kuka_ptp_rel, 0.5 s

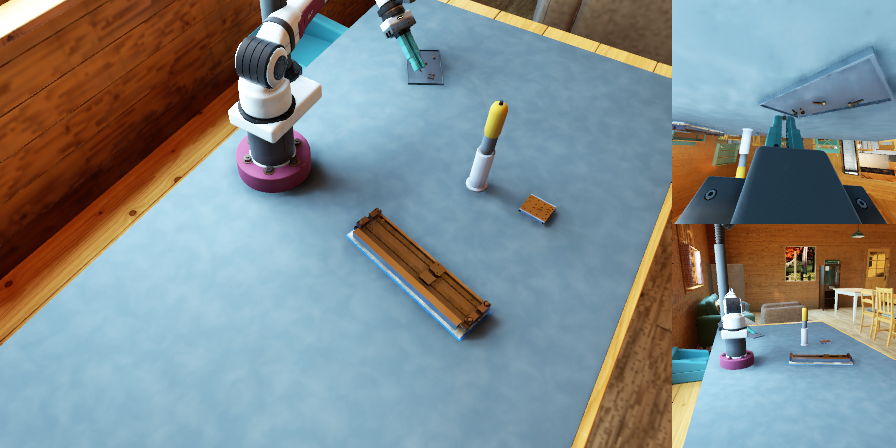R joints -96 78 48 -77 103 -79, 122 474 36, 74 -28 -62, 35 94 0, 6. Camera 606 -670 946, -33 51 -80, 84 55 0

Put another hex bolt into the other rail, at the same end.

PTP_REL {A1 6.81, A2 -11.31, A3 17.55, A4 12.30, A5 -6.84, A6 -0.99}
GRIP(0.0)
